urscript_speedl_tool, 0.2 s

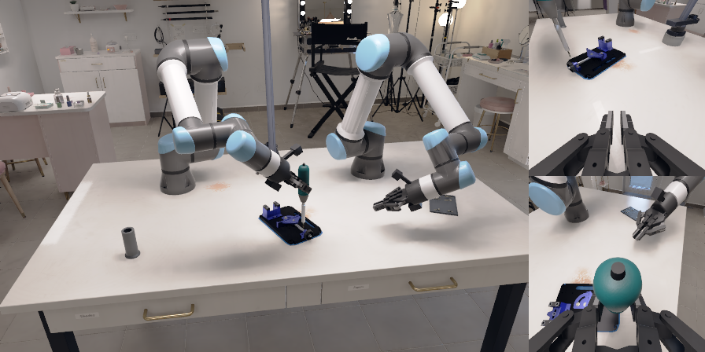R 100 574 1109, 63 66 40, 53 0 -85, 35. L 376 692 1178, -79 54 30, 34 -2 94, 10. Camera 785, -1 44 90, 100 3 0

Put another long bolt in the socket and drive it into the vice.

speedl(in_tool([-0.056, 0.000, 0.043, 0.00, 0.00, 0.00]), a=5) # right
rq_move(180) # right
speedl(in_tool([-0.128, 0.130, -0.129, 0.06, -0.71, -0.06]), a=5) # left
rq_move(225) # left
